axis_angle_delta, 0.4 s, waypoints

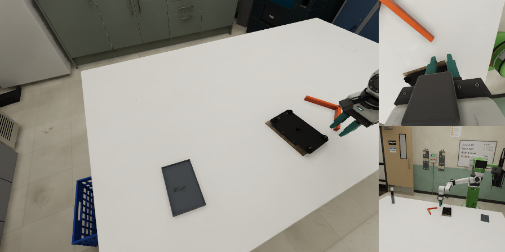R 605 -446 54, 0 0 -100, -100 6 0, 26. Base. Head -25 52. Camera 510 163 508, 56 -26 -79, -42 -91 0

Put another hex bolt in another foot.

position: 1.7 1.6 1.0; rotation: 0.01 0.00 1.00 4.8
base: 0.0 0.1 0.0
head: 0.8 0.6
